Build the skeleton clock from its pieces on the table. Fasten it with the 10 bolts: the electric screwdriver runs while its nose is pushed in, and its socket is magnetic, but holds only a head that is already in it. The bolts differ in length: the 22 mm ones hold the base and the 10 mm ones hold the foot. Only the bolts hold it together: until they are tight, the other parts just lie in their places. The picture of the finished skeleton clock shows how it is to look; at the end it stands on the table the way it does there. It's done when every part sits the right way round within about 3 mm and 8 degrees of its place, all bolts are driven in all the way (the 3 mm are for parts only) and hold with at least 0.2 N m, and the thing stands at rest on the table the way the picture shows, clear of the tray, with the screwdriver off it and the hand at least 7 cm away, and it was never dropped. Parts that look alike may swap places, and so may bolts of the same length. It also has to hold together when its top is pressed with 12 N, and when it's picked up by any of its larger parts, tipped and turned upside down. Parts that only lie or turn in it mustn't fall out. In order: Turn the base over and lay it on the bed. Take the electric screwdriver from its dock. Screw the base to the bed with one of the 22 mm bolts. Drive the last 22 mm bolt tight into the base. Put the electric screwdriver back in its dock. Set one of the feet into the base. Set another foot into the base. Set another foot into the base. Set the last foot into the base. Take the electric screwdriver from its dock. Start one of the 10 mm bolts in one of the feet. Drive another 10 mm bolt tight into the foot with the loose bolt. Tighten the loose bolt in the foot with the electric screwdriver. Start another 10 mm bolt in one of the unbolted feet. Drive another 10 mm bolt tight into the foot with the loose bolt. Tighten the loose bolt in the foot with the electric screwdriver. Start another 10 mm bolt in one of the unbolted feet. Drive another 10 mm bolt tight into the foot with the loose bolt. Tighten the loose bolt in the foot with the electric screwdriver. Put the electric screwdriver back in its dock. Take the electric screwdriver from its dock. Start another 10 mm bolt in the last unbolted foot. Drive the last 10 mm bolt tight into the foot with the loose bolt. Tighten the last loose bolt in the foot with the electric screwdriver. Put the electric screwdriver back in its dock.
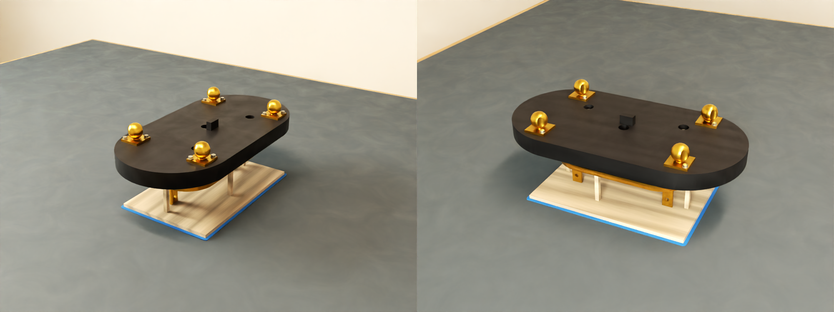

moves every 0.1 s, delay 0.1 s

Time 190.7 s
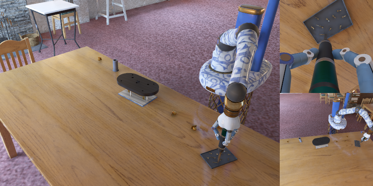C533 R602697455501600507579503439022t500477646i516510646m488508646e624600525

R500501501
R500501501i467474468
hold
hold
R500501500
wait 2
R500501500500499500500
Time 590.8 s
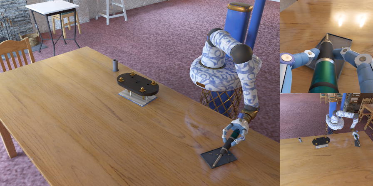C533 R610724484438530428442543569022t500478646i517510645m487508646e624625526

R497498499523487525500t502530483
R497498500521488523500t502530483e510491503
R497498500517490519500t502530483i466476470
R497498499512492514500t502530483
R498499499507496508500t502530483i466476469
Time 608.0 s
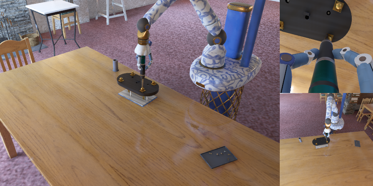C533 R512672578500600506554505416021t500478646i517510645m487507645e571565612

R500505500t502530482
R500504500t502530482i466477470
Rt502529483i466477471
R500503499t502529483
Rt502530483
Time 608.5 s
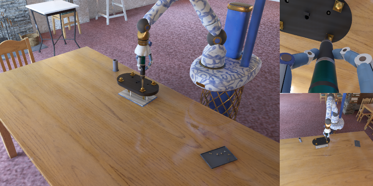C533 R512673578500600506554505416021t500478646i517510645m487507645e571565612

R501502500t502530483i466477470
R501502501t502529483
R501503502t502529483
Rt502529483
R500502502t502530482
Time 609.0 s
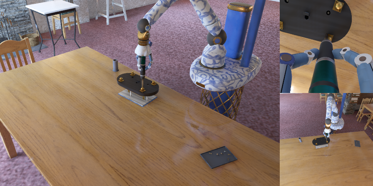C533 R513673578500600506554505416021t500478646i517510645m487507645e571565612

R499502501t502530482
Rt502530482
R499503499t502530483i466477471
Rt502530483
R501502499t502529483
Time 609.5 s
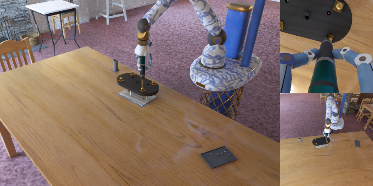C533 R512673578500600506554505416021t500478646i517510645m487507645e571566612

Rt501519491i477485485m519489488
Rt500503499i496497499m504498499
Rt500499500i501500500m499500500
Rt500499500i501500500m499501500
Rt500499500i501501500m499501500
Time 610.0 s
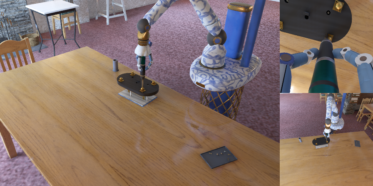C533 R513673578500600506554505416024t500476646i518510646m486508646e571565612

Rt500498500i501501500m498501500
Rt500493500i506504500m491505500
Rt500491500i507504500m488507500
R500501500499500499500t500495500m491505500
R501501499498500499500t500500501i503502500
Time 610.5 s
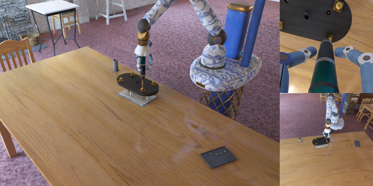C533 R513673578500600506554505416038t500470646i523513646m479512646e571566612

R501501499497500499500t500503500
Rt500502500
hold
hold
Rt500504500i497498500m503499500
Rt500505500
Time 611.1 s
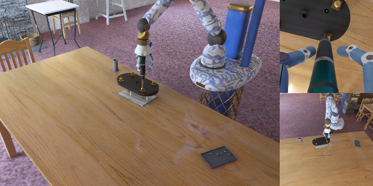C533 R513673577501600503554502416044t500470646i526515646m474515646e571566613

Rm503498500
Rt500499500i497498501m503498501
Rt500499500i497498501m503498501
Ri496498501m503498501
Ri495497500m505497500
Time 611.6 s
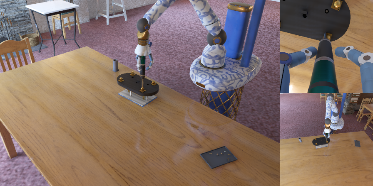C533 R513673577501600503554502416037t500472647i522513647m478513647e571566613

Ri495497500m505497500
Ri494497500m505497500
Ri499499500m505497500
Rm505497500
Ri500500499m505497500
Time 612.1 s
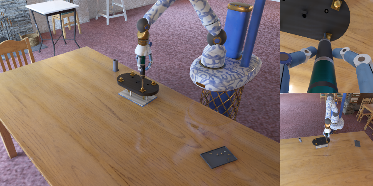C533 R513673577501600503554502416028t500472647i518510648m485509647e571566613

Rm506497500
Rt500505499i493496497m506497497
Rt500517493i478487487m520488486
R500503501t500528486i466480474m531481472
R501505501t500532482i462478468m536479465
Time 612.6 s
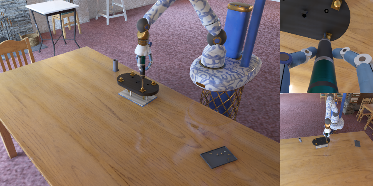C533 R513673577501600503554502416024t500473647i517510647m489507647e571566613

R501505500i464478469m535479466
R500504500m534479467
R500505501
R500505501
R500506501i466477470m534478467
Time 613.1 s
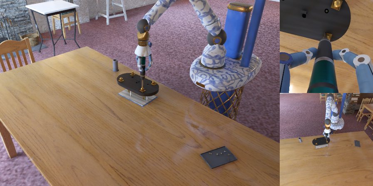C533 R513674577501600503554502416021t500475646i514510646m490507646e570566613

hold
R501506501m533478467
hold
R500507500500500499500i466476470
hold
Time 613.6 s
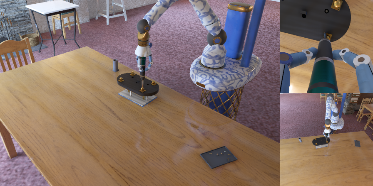C533 R513674578501600503554502416021t500475646i514510646m490507646e570566613

R500507501i465478469m534479467
hold
R500508501
hold
R501509501
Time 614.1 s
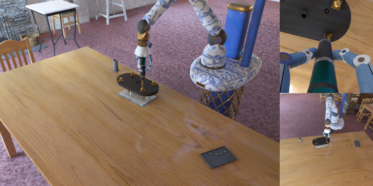C533 R513674577501600503554502416021t500475646i514510646m491507646e570566613

hold
hold
R500510501
hold
R501510500
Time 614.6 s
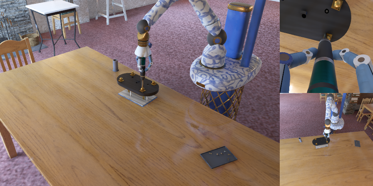C533 R513675578501600503554502416021t500475646i514510646m491507646e570566613

Rm530477468
R502511502
hold
Ri463478469
hold
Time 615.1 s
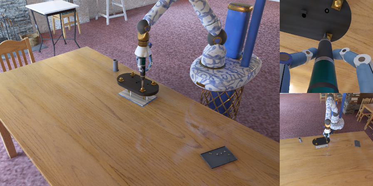C533 R513675577500600503555502416021t500475645i516510646m493508645e570566613

hold
hold
hold
hold
hold
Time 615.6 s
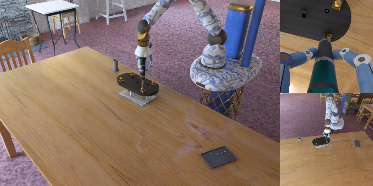C533 R513675577500600503555502416020t500475645i515510646m492508645e570566613

hold
hold
hold
hold
hold
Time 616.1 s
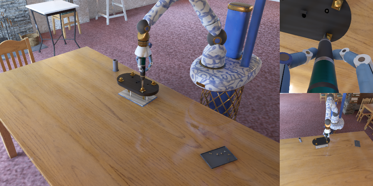C533 R513675577500600503555502416020t500475645i515510646m492508645e570566613

hold
hold
R501510501
R500508501
R500505501
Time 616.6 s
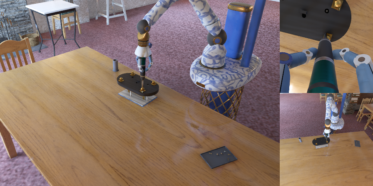C533 R513675577500600503555502416020t500475645i515510646m492508645e570566613

R501501501
R501496501
R501493501
R501492501
R501486501
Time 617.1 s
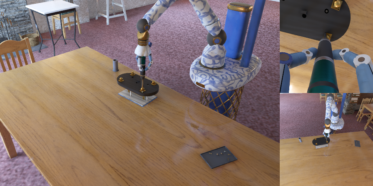C533 R513673578501600503555502416020t500475646i515510646m492508646e571566613

R501484501m533478467
R500486500
R500488500
hold
hold
